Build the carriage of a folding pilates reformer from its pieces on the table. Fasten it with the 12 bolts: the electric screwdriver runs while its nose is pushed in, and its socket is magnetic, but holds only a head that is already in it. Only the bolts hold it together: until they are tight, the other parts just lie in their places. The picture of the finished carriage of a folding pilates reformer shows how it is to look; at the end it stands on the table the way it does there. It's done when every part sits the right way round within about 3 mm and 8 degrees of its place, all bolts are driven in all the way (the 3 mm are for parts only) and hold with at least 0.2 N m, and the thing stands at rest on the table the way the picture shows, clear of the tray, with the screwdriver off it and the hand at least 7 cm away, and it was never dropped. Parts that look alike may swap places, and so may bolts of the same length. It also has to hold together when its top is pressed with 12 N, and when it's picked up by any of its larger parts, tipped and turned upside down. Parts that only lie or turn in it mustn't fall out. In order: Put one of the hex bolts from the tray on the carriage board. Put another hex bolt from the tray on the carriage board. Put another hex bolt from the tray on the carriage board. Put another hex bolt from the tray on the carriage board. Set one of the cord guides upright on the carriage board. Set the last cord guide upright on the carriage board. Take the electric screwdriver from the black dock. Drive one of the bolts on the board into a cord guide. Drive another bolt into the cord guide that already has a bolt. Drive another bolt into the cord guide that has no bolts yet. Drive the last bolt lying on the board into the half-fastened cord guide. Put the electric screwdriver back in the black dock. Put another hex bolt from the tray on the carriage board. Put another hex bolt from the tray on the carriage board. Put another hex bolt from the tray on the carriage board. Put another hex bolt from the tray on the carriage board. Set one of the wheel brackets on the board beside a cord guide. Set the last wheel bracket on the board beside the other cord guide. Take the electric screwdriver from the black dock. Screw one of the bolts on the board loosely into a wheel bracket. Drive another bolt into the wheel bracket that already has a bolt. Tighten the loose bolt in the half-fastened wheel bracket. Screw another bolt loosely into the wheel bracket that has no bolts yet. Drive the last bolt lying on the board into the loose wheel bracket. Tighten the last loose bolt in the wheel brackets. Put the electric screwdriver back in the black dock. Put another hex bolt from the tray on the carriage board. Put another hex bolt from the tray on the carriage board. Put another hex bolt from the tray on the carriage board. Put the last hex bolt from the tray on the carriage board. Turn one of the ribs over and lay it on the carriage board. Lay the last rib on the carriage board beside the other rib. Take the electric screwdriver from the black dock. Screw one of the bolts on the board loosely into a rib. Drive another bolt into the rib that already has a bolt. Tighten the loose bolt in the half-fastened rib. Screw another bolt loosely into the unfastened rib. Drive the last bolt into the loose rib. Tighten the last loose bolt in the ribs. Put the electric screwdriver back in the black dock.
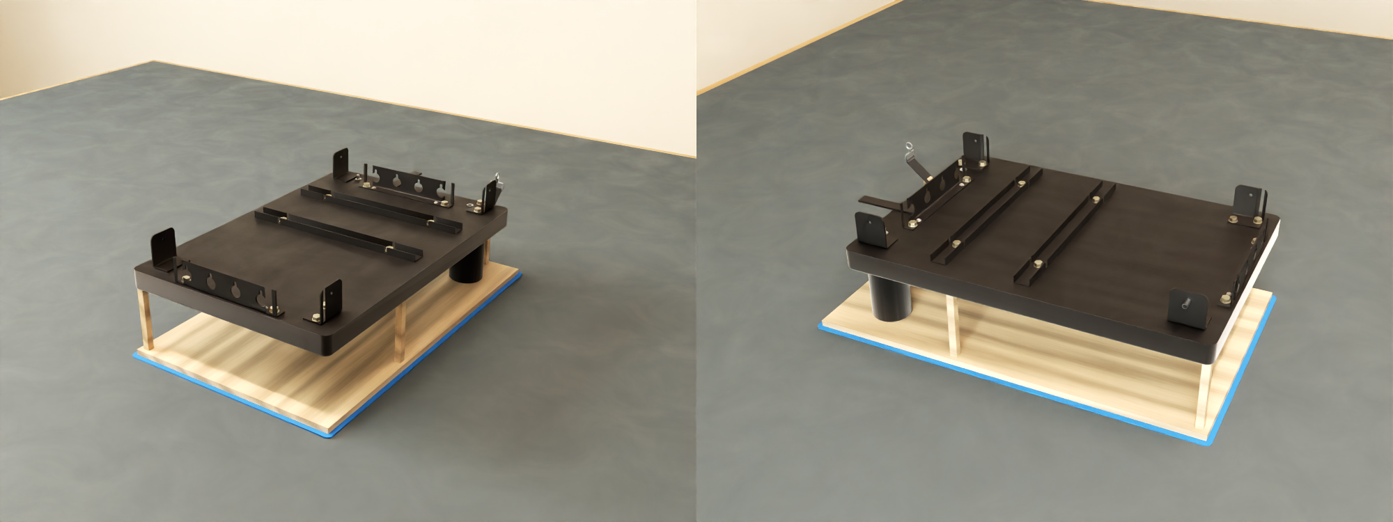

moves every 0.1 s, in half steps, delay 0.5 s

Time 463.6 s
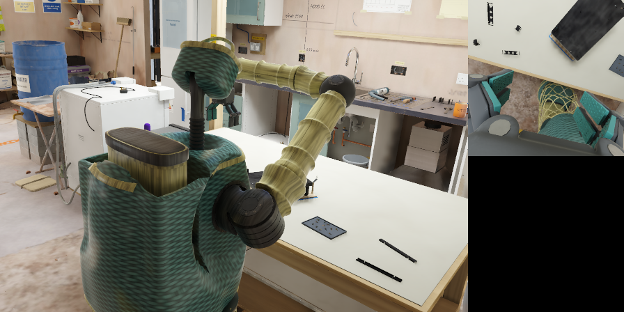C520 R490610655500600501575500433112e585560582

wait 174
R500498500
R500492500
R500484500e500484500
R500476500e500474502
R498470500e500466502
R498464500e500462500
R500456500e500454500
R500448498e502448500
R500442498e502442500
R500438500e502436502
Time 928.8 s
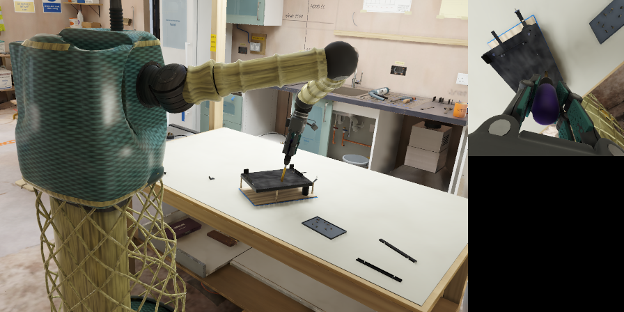C520 R564641671479598494464487408032e579536565

R500492500
R502488498
R500484500
R496482502
R492480498502500494500
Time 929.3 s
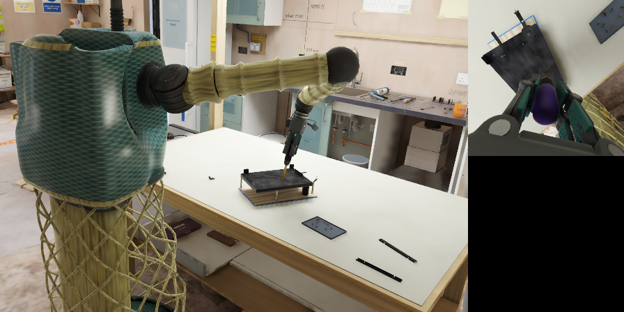C520 R564641671480598494464487408032e579536564

R488478492504500490500
R484480488506500486500
R482484486508500480500
R484488488506500482500
R486492492504500488500
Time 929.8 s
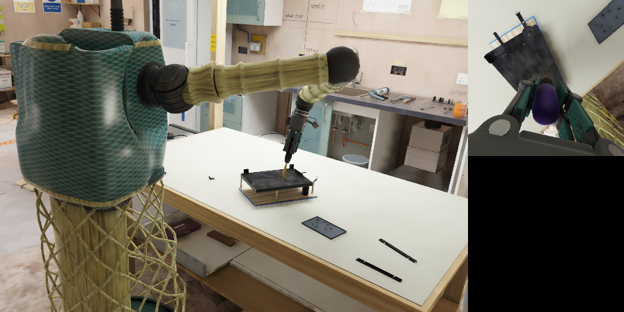C520 R564637671481598495464488408032e579536562

R492496496502500494500
hold
hold
hold
hold
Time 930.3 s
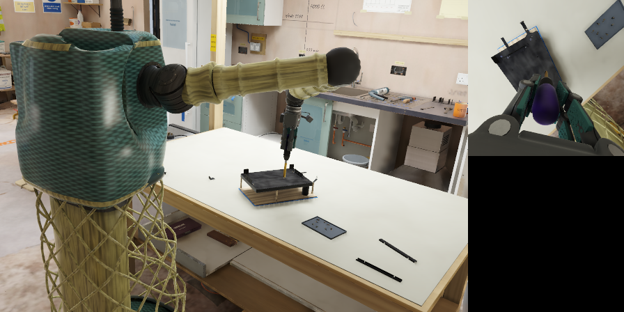C520 R560634668496600501463499407032e578536555

hold
R498498500500500498500
hold
hold
hold
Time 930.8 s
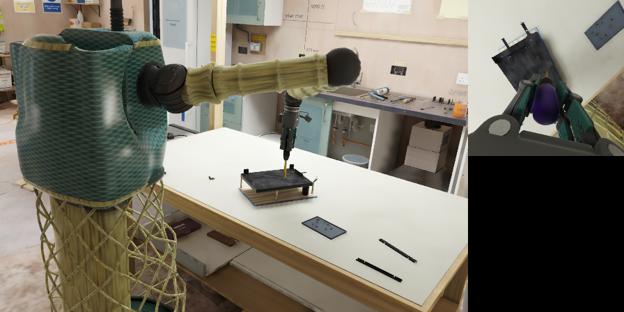C520 R560634668496600501463500407032e578536555

hold
hold
hold
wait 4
R502496502500502500500
R508496508500506500500
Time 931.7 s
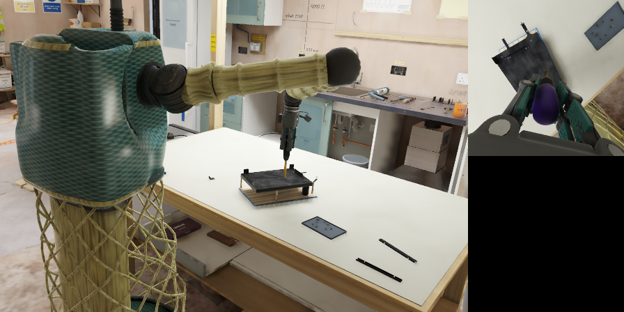C520 R560634668497600501463500407032e578536555

R520498516500516500500
R536496526500526500500
R548494531500536498500
R558494537500544498500
R559494539502542498500
R552496535502538498500
R538500526500528498500
R522500516500516500500
